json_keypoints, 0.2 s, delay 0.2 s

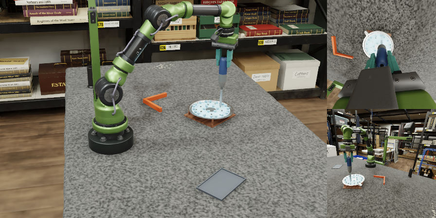R 489 155 999, 4 6 -100, 79 -61 0, 34. Camera -90 -1337 1534, 19 88 -43, 98 -21 1
{"arm": {"points": [483.6, 147.6, 1118.5, 467.8, 171.5, 998.9, 510.1, 138.6, 998.8]}}

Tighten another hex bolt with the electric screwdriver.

{"arm": {"points": [483.9, 147.6, 1117.0, 481.3, 161.0, 997.4, 497.1, 148.8, 997.4]}}
